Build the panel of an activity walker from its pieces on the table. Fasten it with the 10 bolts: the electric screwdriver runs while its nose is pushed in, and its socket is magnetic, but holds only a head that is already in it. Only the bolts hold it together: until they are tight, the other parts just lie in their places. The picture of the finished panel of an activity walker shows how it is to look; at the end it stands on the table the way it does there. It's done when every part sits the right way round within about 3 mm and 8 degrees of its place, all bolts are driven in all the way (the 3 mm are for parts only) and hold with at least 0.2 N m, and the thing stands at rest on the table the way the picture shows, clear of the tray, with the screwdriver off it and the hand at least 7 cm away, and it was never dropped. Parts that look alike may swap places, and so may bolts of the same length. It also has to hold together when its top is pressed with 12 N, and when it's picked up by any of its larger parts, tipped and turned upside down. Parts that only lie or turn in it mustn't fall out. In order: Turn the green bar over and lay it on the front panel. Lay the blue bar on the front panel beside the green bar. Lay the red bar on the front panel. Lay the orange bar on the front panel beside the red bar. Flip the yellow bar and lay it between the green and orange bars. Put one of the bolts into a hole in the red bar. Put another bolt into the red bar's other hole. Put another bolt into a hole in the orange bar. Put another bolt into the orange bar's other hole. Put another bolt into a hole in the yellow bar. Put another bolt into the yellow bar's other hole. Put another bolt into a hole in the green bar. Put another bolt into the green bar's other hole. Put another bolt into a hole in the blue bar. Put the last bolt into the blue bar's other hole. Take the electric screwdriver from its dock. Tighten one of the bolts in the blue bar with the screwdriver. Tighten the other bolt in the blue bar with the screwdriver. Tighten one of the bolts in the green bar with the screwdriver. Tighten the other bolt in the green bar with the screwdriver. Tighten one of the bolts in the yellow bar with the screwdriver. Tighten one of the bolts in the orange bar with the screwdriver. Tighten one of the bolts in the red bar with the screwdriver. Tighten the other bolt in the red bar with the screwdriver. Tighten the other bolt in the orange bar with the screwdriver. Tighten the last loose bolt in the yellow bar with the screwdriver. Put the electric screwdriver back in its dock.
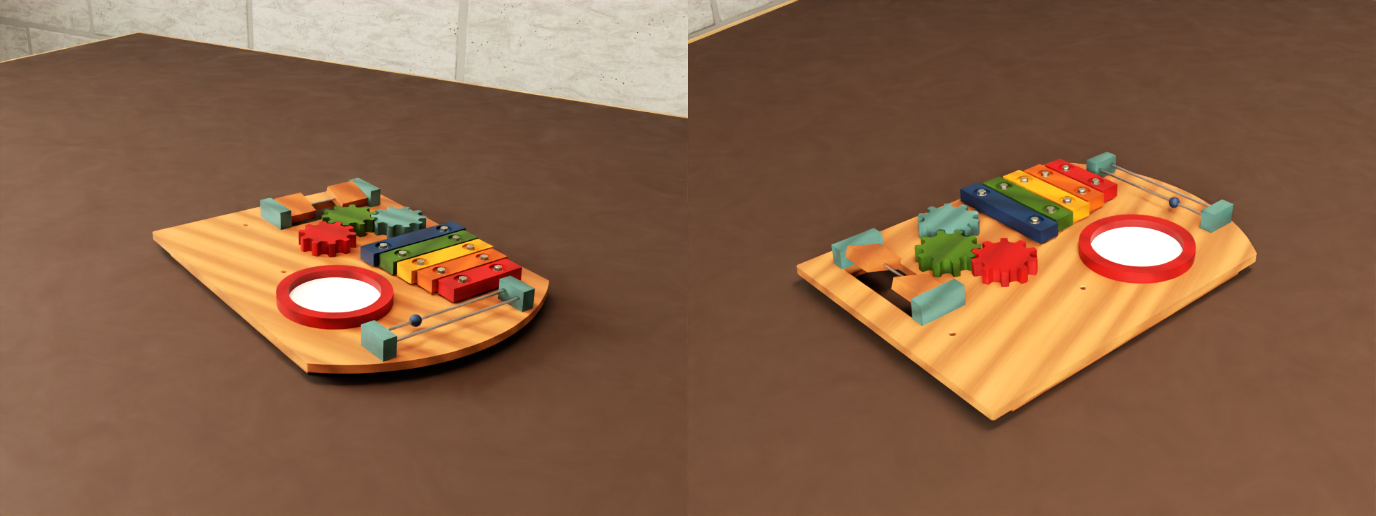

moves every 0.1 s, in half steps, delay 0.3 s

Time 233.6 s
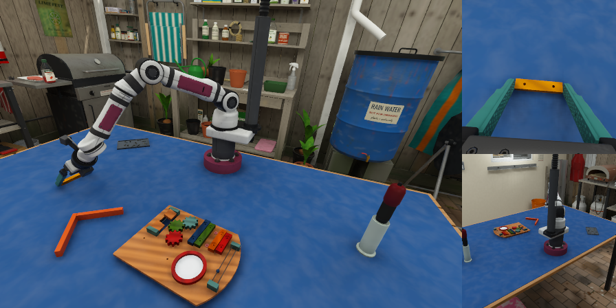C527 R360620409436571530543501590077

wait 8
R500498500
R500494500
R500484500498502500500
R504470499496504503500
R510462497492510503500
R517460494487522506500
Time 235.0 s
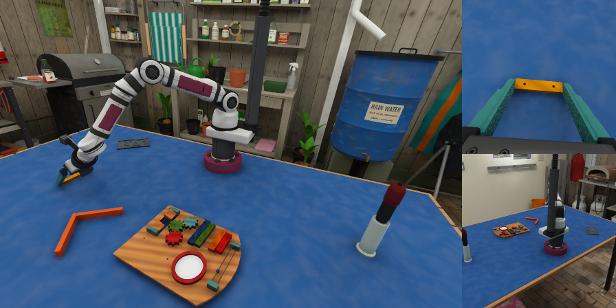C527 R360620409436571530543501590076

R529466492481532511500
R539474489474544516500
R544482486468552518500
R548488485466554519500
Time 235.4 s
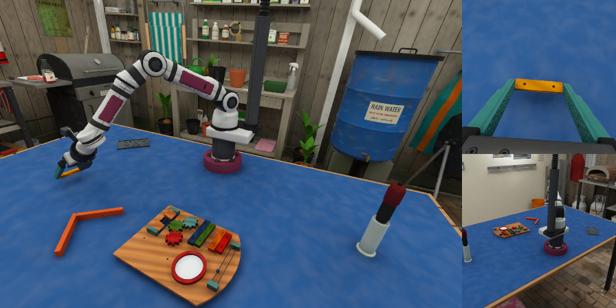C527 R362612408437571531551508586076

R548490485466554521500
R548492485466556521500
R550492485467556523500
R550494483467556525500
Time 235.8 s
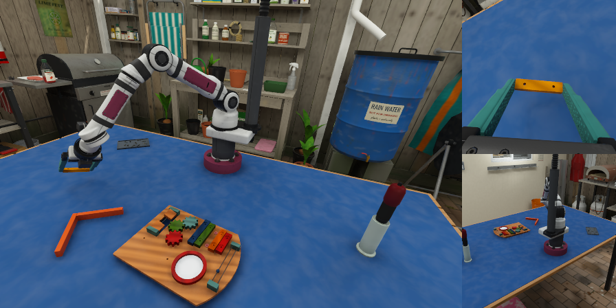C527 R371607406439570537574533558076

R548496483469554524500
R548496483469554524500
R550496485469556526500
R550498485471556526500
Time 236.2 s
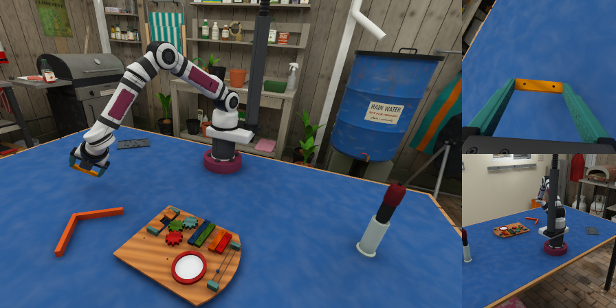C527 R382606402444570544581557514076

R550500483471556526500
R550502483472556528500
R550502483474556530500
R550502483474554530500
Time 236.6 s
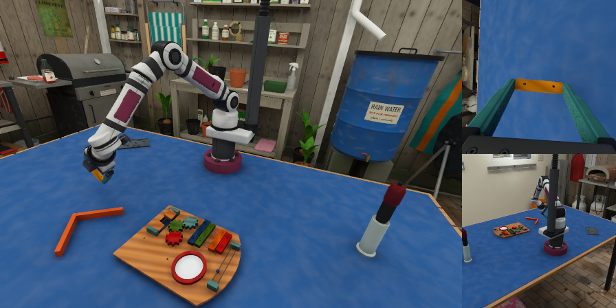C527 R393605399449570550565570469076

R550502483474554530500
R550502483476556530500
R550504485478556531500
R550506485478556531500
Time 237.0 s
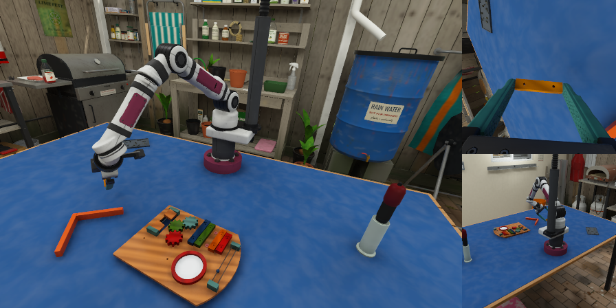C527 R404605395455570556528570434076

R548506483480556531500
R548508483480556531500
R550510485482554533500
R550510485484556532500
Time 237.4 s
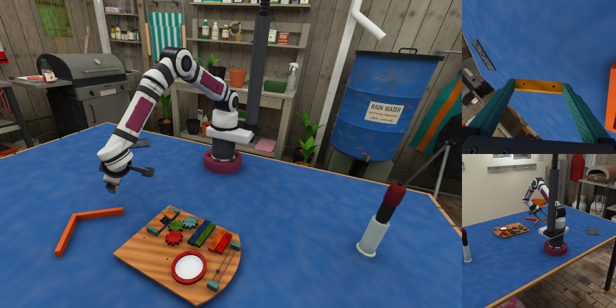C527 R415605391463570561481558421076

R548510483484556532500
R548510483486556534500
R548514483488556534500
R546516484488554532500
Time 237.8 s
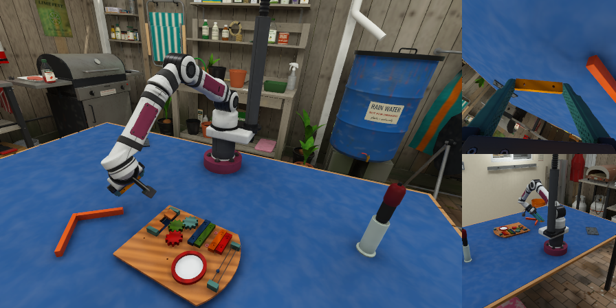C527 R426607388472570565437538432076

R541520486492546527500
R531522490495536521500
R521524493496524513500
R510526497497512506500
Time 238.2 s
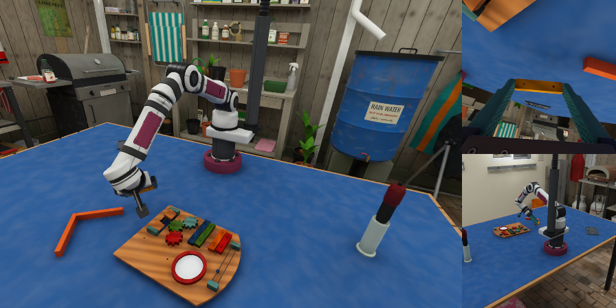C527 R436610384482570569408512464076

R502522500
R500516500
R500508500
R500502500
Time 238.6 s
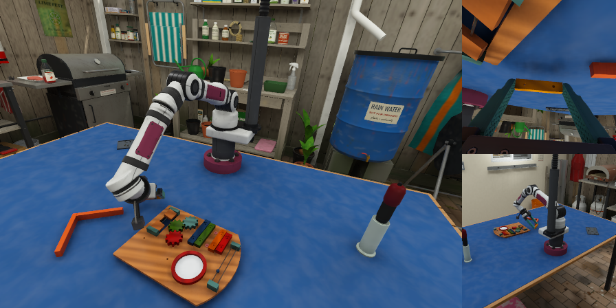C527 R441615382488570570402500482076

R500500500
hold
hold
hold
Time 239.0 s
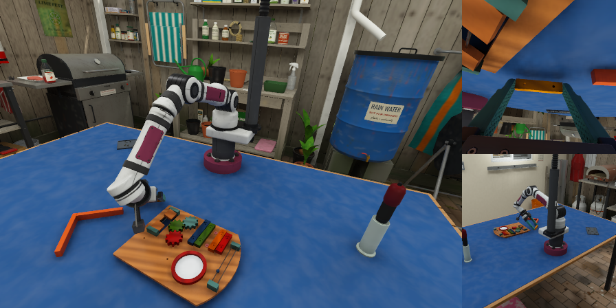C527 R441617382488571570402500482076

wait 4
R500502500
R500504500498500500500
R500506500
R500508498498502500500
R500508498498502500500
R500508500
hold
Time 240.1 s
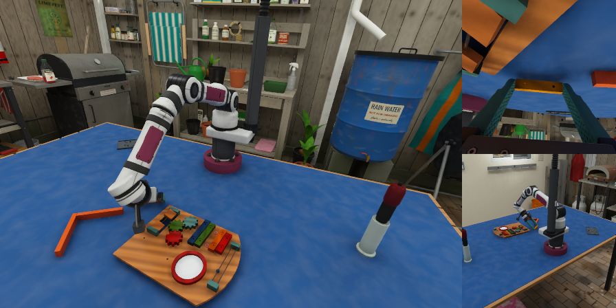C527 R441618382488571569402500482076

R500504500
hold
hold
hold
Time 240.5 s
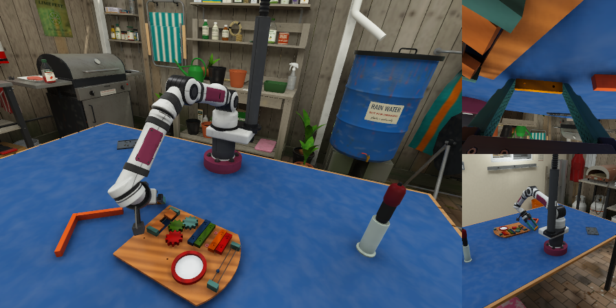C527 R441620382488572569401500483076

hold
hold
R500500500500500500514
hold
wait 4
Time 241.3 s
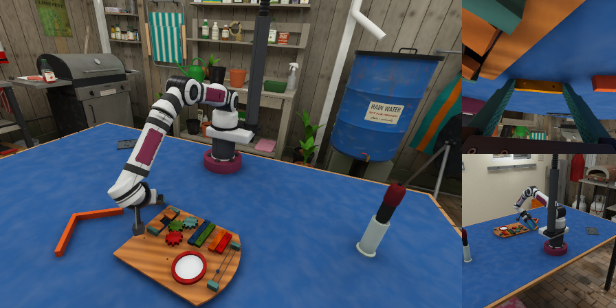C527 R441620382488572569401500483080

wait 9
R500496498
R502490498
R501478496498500500500
R501470492494500499500
R503468494483500496500
R501472496475500495500
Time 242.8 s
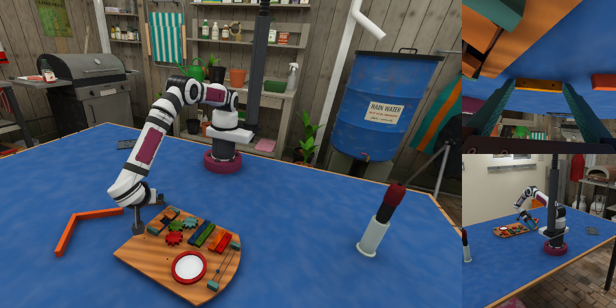C527 R441619382488572569401500483080

R500484500465500493500
R500494502454500490500
R501498504446500489500
R501500504444500489500
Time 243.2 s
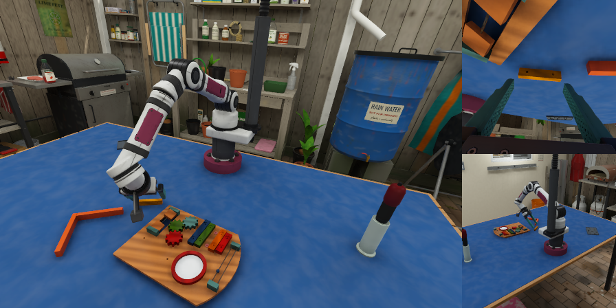C527 R442613381489580560401500483080

R499500504444500489500
R499500504446500489500
R500500502450500491500
R500498500456500492500
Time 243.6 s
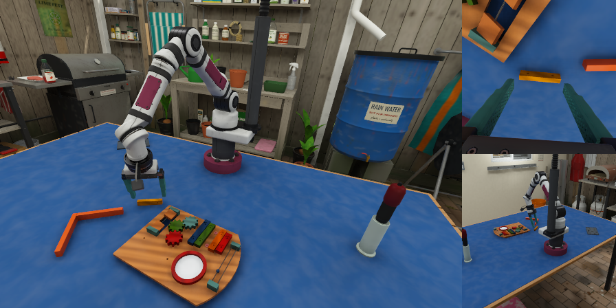C527 R442612381496597525402500483080

R498498502465500493500
R498498502471500494500
R500498500473500494500
R500498502473500494500
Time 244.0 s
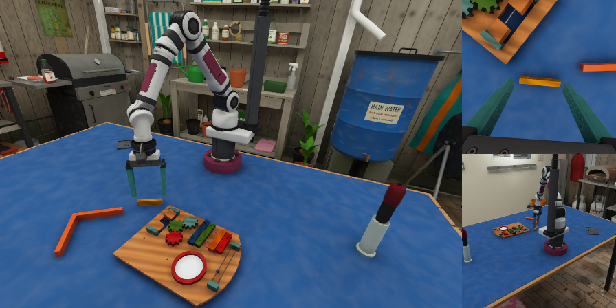C527 R442612382503599488402500482080

R500500502473500496500
R500498502469500494500
R498498502463500493500
R498498502459500494500
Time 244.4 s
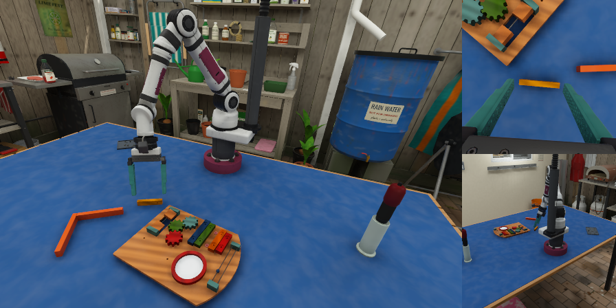C527 R441612383507594468402501483080

R499496504451500493500
R497496506446498491500
R497502506451500493500
R499508506459500494500
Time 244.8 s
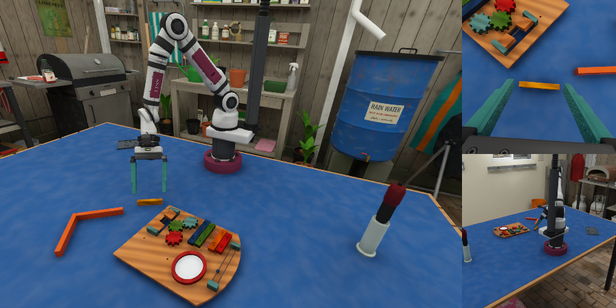C527 R441611384511582444401501483080

R499514504471500496500
R500518502486500498500
R502518502494500499500
R500512500
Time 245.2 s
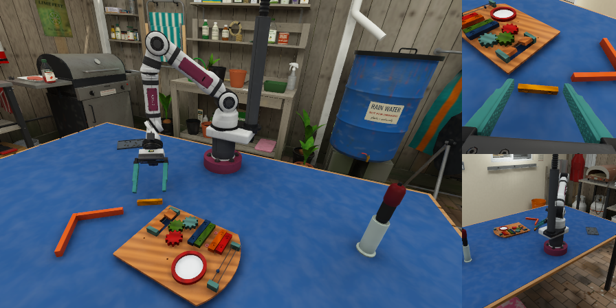C527 R441612385515556419402501483080

R500506500
R500502500502500500500
hold
hold
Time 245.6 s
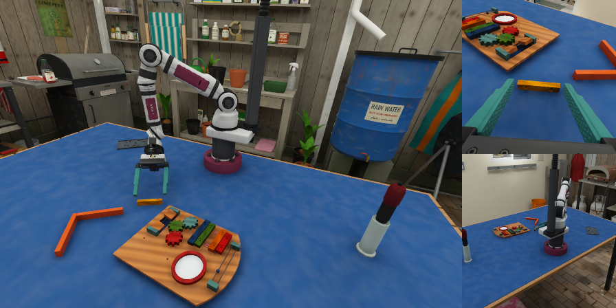C527 R441615386515549414402500483080

hold
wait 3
R502504498
R501508496
R501510494
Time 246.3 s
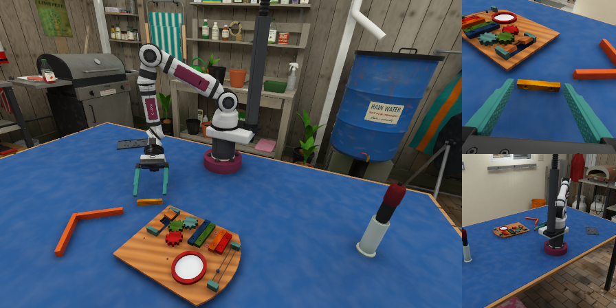C527 R441615386515550415402501483080

R501510494498500500500
R501508494
R501508494
R501510496
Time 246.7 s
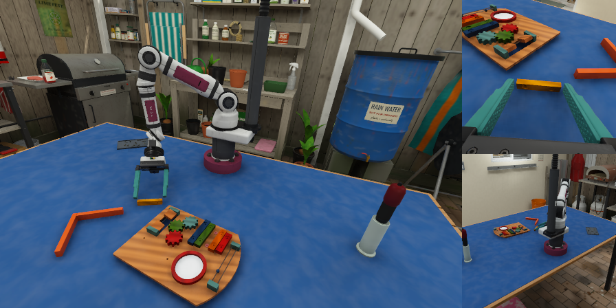C527 R441617384515550415402501483080

R501510496
R499506496
R500504498
hold
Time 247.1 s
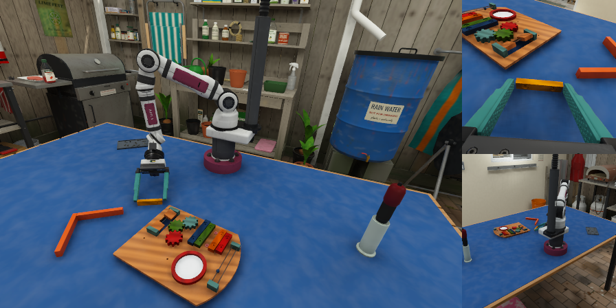C527 R441619383515549414402501483080

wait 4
R500500500500500500483
hold
hold
hold
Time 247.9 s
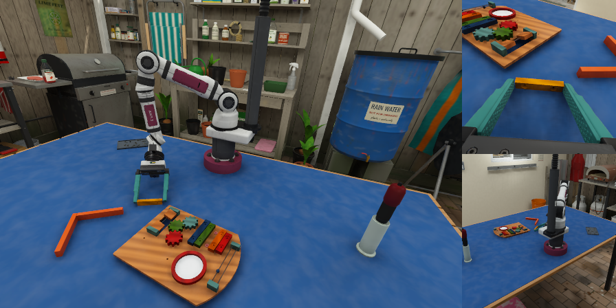C527 R441620383515549414402500483080

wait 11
R500498500
R500494500
R502484498500498498500
R505470495499496496500
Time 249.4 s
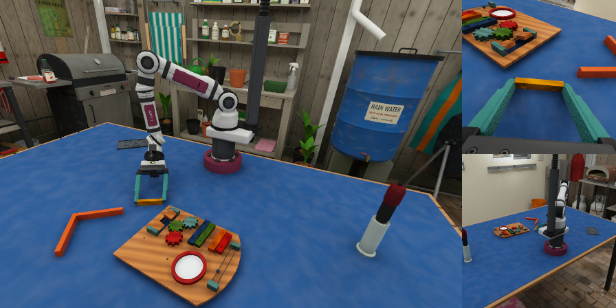C527 R441620383515549414402500483076

R515460490501488494500
R530454482502478488500
R547458475506466483500
R562464469511454480500
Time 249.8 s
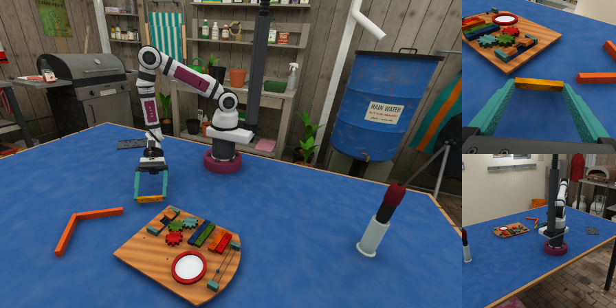C527 R442615382518550415402502480076

R568472466518448483500
R566480469525444491500
R563486473530444498500
R559490476533446506500
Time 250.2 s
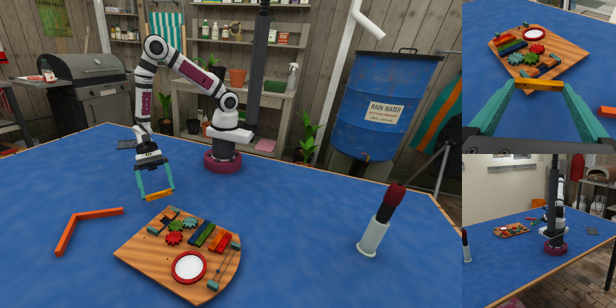C527 R453606376546552428412516455076

R553494477534450514500
R549496477535452521500
R545498476536456529500
R543500474535460536500
